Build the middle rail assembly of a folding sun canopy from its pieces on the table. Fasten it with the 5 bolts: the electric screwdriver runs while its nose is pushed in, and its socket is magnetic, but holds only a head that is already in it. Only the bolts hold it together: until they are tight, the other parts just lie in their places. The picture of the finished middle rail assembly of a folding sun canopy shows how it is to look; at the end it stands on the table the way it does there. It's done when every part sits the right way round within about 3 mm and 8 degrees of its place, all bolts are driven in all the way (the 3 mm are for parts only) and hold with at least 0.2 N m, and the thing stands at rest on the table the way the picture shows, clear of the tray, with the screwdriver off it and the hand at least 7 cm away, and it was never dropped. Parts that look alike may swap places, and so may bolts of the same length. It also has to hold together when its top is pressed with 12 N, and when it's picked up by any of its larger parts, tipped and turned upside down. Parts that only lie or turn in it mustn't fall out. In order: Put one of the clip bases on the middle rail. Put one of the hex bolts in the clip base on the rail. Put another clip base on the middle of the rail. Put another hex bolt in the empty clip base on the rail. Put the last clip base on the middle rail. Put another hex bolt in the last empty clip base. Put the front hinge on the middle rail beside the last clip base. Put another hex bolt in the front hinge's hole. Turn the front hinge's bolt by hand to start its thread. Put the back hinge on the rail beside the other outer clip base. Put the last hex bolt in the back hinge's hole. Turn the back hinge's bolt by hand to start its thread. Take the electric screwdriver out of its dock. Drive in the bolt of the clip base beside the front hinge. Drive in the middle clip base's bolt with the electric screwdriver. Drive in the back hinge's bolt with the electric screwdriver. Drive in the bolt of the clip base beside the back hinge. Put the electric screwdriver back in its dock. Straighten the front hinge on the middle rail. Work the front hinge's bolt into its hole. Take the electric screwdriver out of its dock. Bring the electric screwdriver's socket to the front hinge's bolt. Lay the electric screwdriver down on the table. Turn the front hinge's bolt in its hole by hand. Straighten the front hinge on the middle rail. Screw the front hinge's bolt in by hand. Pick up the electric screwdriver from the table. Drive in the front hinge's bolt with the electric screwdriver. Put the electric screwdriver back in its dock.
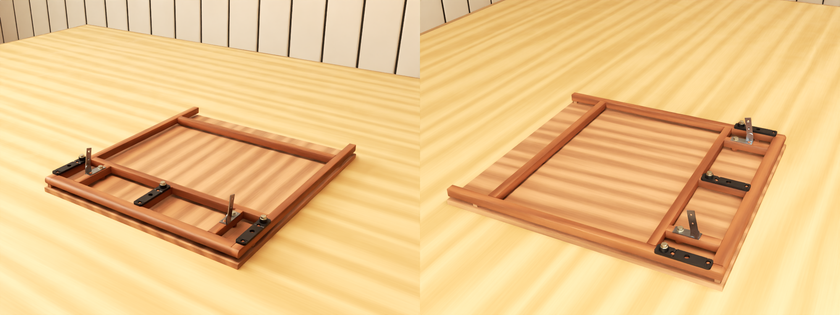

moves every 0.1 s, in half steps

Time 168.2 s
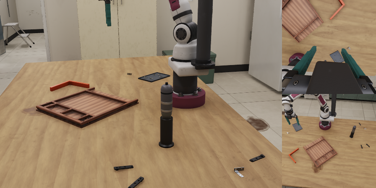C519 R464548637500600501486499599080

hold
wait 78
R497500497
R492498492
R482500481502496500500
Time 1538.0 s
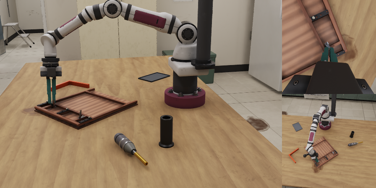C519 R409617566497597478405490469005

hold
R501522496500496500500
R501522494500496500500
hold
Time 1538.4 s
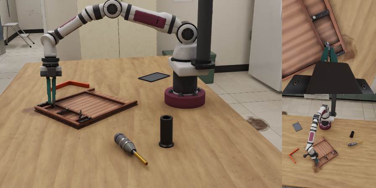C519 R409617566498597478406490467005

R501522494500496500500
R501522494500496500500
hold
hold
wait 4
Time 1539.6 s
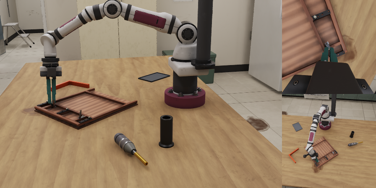C519 R409617566498597478407490465005

hold
R501522496500496500500
R501522496500494500500
hold
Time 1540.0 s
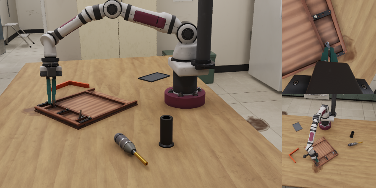C519 R409617566498597478408490463005

hold
R501522496502496502500
hold
R501522496500496500500
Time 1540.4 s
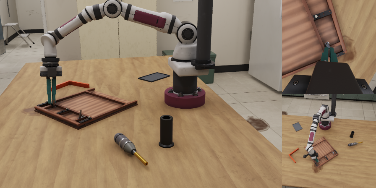C519 R409617566498597478408489462005

R501522496500496500500
hold
R501522496502496502500
R501522496502494500500
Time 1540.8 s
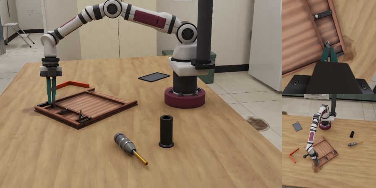C519 R409617566497597478409488460005

hold
R501522496500496500500
R501522496500496502500
hold
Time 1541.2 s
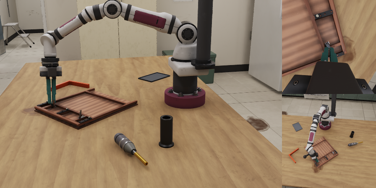C519 R409617566498597478410488458005

hold
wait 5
R501522496500496500500
hold
R501522496502496500500
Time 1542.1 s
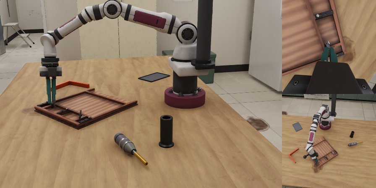C519 R409617566498597477410488457005

hold
R501522496500496502500
R501522496500496502500
hold
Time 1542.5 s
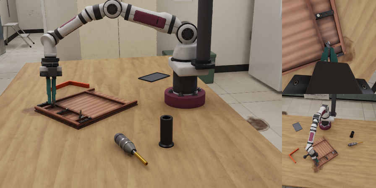C519 R409617566498597477411488456005

R501522496502496500500
hold
R501522496500496500500
R501522496500496500500
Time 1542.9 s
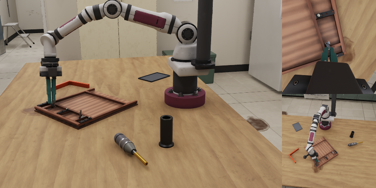C519 R409617566498597478412488455005

R501522496502494502500
hold
hold
R501522496500496500500
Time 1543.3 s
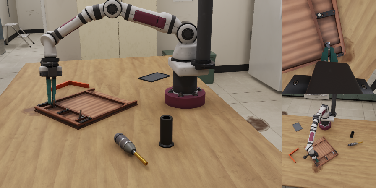C519 R409617566498597478413487453005

hold
R503520497500496500500
hold
R503522497502496500500
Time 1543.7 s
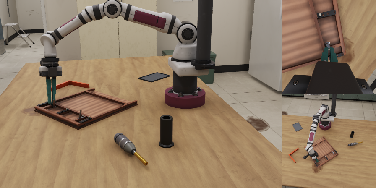C519 R409617566498597477413487452005

hold
hold
R503522497500498500500
hold
hold
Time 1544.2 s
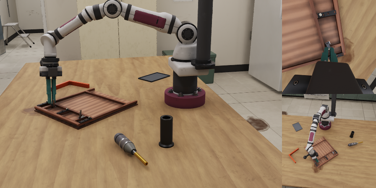C519 R409617566497597478414486451005

hold
hold
hold
hold
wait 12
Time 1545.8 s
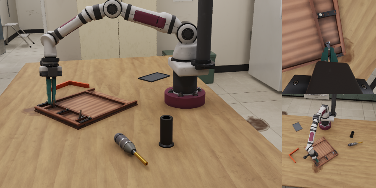C519 R409617566497597478414486451005

hold
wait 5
R503520497500500500509
R502512498
R502508498500506498500
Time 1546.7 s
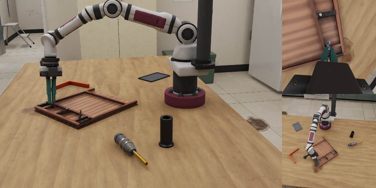C519 R409617566497597477414486451006

R502506498502524492500
R502506498501542488500
R502508498499550487500
R502508498498546489500
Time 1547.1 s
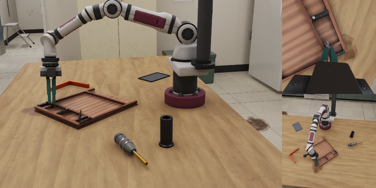C519 R409617566498598478404492473006

R502508498499528494500
hold
hold
hold
